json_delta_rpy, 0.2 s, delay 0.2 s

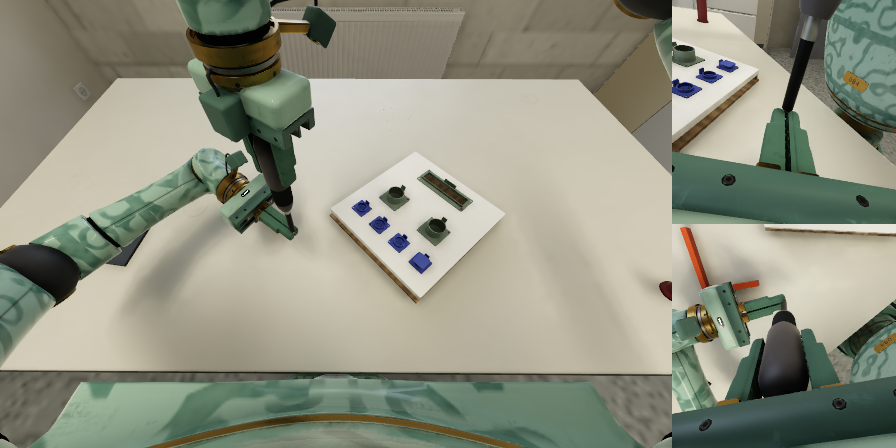R 402 80 277, 0 0 -100, -57 -82 0, 34. L 408 88 106, -56 -80 -19, -82 57 0, 2. Base. Head 0 58. Camera 174 0 507, 53 0 -85, 0 -100 0

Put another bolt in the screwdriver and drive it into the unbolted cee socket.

{"right": {"position": {"x": -0.1, "y": -0.3, "z": -2.9}, "grip": 0.00}, "left": {"grip": 0.00}}
